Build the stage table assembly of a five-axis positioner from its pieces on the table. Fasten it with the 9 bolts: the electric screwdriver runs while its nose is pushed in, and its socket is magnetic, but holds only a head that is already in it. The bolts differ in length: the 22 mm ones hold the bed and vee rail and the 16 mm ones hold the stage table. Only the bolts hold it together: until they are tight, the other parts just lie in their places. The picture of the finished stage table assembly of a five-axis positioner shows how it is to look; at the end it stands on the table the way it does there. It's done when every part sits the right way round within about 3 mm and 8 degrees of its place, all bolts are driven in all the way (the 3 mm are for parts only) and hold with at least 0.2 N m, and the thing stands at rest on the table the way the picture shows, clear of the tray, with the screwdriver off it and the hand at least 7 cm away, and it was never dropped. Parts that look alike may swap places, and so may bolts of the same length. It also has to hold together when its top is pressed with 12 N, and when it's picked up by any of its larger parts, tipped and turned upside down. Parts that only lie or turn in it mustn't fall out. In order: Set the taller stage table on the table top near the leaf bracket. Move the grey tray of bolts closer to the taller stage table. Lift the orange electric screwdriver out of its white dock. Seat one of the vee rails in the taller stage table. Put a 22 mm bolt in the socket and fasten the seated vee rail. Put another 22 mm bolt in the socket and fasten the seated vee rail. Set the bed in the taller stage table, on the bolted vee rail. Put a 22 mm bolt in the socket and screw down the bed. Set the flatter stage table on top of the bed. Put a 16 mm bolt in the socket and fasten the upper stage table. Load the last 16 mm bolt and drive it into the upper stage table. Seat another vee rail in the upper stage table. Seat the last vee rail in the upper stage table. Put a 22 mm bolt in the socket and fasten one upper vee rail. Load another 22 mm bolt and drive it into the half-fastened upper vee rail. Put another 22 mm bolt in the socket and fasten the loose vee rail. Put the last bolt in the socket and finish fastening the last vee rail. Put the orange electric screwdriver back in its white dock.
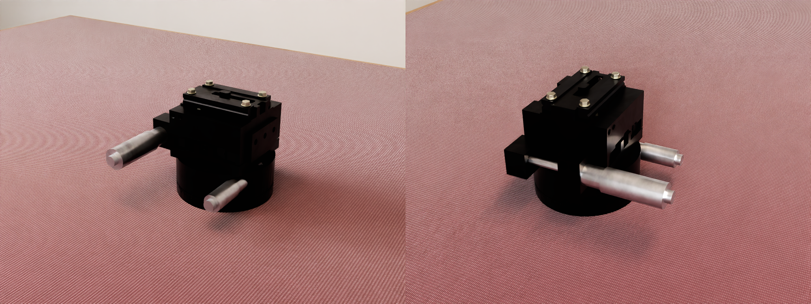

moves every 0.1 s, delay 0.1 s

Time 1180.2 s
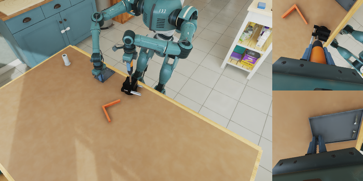C551 R433759485500600501553499585009e431671553 L491696453501600500529500596036e565656447

hold
R501500501
hold
R501500502
R501500502500500500503
hold
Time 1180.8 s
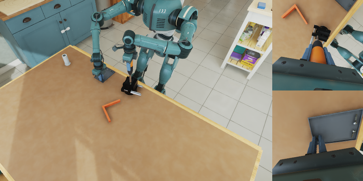C551 R433759485500600501553499585009e430671553 L491696453501600500529500596036e565656447

R501500500501500501500
R502500499501500502500
R503500498502500503500
R503500498502500503500
